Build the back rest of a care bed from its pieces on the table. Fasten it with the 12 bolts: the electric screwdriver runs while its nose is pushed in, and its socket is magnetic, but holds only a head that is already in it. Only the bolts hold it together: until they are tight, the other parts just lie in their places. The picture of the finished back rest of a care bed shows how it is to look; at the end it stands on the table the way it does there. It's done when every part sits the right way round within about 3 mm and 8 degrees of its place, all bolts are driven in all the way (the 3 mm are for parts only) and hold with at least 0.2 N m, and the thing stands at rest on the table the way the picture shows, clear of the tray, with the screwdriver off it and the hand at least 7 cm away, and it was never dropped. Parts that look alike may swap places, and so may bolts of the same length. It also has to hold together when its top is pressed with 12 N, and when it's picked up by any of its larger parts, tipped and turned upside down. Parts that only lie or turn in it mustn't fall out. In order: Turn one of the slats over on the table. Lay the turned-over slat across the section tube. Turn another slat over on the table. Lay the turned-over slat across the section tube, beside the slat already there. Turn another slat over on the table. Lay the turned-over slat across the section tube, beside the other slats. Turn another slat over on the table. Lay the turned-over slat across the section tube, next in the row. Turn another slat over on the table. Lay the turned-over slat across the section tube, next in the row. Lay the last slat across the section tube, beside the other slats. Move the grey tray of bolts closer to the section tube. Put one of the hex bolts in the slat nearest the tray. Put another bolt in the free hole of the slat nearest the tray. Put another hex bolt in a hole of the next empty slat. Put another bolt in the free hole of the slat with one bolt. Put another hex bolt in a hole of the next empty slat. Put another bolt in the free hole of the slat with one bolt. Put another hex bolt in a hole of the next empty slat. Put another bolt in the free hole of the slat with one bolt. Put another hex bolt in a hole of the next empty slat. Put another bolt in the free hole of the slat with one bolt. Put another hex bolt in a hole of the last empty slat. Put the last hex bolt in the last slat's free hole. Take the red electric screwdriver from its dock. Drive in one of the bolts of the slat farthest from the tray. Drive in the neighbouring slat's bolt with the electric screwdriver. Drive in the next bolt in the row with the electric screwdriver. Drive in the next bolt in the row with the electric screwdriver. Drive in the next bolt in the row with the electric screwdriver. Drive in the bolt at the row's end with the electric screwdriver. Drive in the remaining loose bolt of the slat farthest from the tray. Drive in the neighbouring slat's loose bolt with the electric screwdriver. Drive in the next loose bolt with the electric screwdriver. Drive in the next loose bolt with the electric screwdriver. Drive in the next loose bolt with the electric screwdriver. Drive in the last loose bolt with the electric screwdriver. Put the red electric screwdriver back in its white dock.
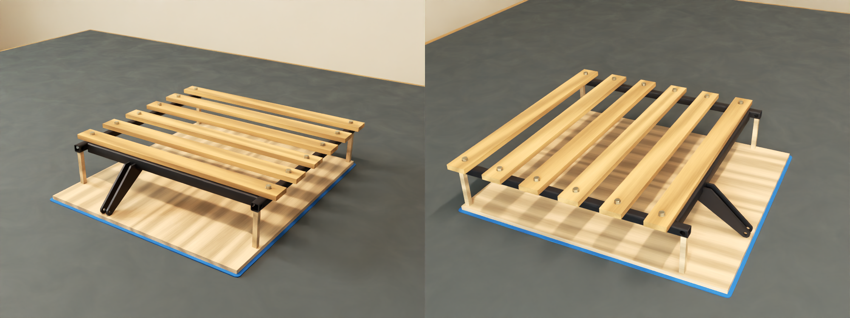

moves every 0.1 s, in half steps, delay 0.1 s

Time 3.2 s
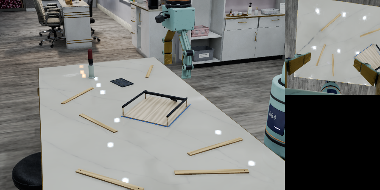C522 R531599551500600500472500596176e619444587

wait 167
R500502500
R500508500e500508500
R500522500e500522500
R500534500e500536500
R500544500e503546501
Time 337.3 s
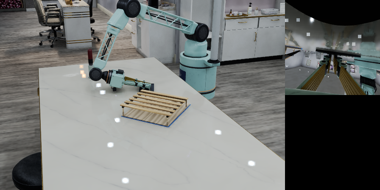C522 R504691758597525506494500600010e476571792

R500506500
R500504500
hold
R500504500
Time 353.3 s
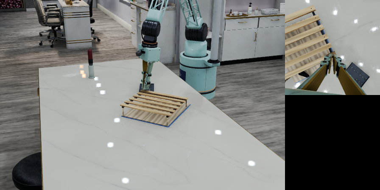C522 R502674711490600500450495587005e549506785

R502502499
R500502500
R500504500
R500504500
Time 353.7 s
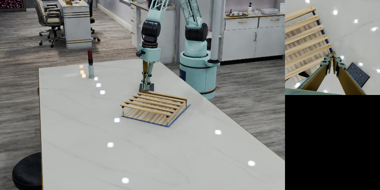C522 R502674711490600500450495587005e549507785

R500504500
R500504500
R500504500
hold
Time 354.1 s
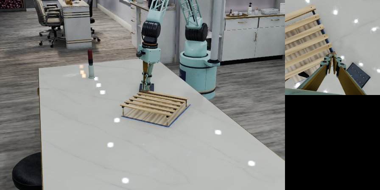C522 R502675711490600500450495587005e549507785

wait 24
R500502500
R500500500500500500514
R500500500500500500505
hold
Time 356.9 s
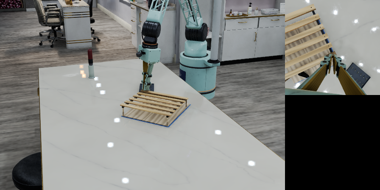C522 R502675711490600500450495587005e549507785

hold
R500498500
R500488500
R501472502503502496500
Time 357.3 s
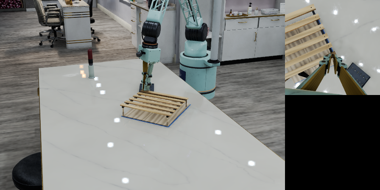C522 R502674711490600500450495587011e549507785

R501450506507506487500
R500434509510508481503
R500424512513510474500
R501418513515512469500
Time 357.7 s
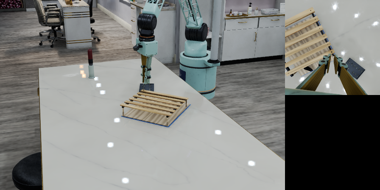C522 R502662712500600505454495589014e549504788

R498416522515512465500
R499422532515512465500
R499432544515512465500
R499448557514510463500
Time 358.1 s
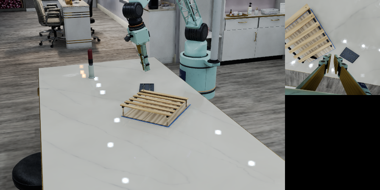C522 R502644718523596513462497592014e542505792

R497478570514510463500
R499508573514512463500
R503534572514512463500
R503552567513510461500
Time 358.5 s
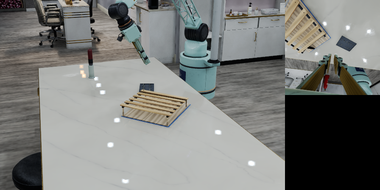C522 R503641733547586517469498595014e530508796

R502566563511510462500
R500572559511512462500
R501572556509512463500
R501576552508510464500
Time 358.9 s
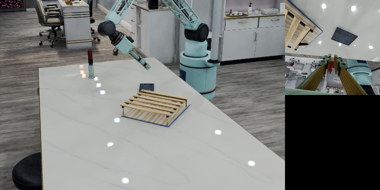C522 R503655746570569517477499597014e513520795

R505574550507510467500
R504576545507510467500
R504576545506510465500
R503578539504510466500
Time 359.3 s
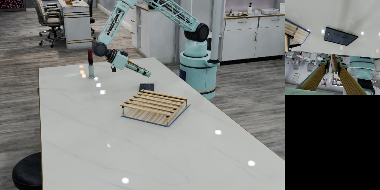C522 R504672757587547514485500599014e494540794

R500572534503508471500
R500562525504506477500
R500542516501504486500
R499526507
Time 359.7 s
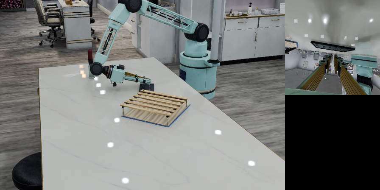C522 R504687764596527509490500600014e478563794

R499508503500500500500
R500502500
hold
hold
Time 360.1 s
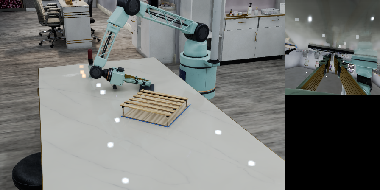C522 R504689765596526509491500600014e476568794

hold
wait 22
R500500500500500500497
R502504499500502500500
R503508496500506500500
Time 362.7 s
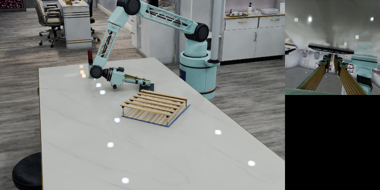C522 R504689765596526509491500600014e476567794

R503508496
R502508499500502500500
R499508498
R497506499
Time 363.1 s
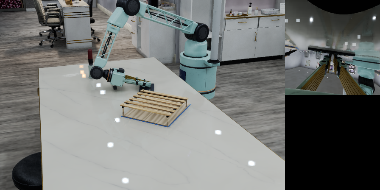C522 R505691764596526506493500600011e475568794

R498506501
R501506502
hold
hold
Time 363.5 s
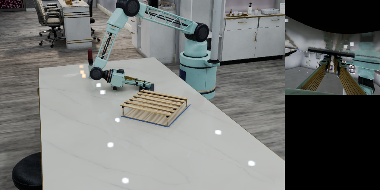C522 R505692764596526506494500600011e475569794

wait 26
R500504500500500500489
hold
hold
R502502499
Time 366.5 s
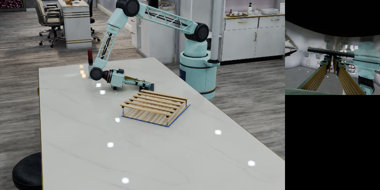C522 R504692764597525506494500600006e474570794

hold
R501498497499500503500
R500490496
R498468488500500509500
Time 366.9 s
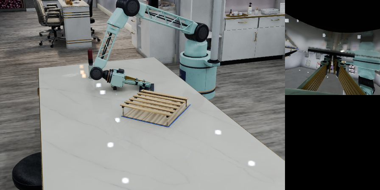C522 R505691764596526506494500600005e475569794

R493444474500502516500
R491430459498502526500
R490426444497502531500
R497426433498502533500
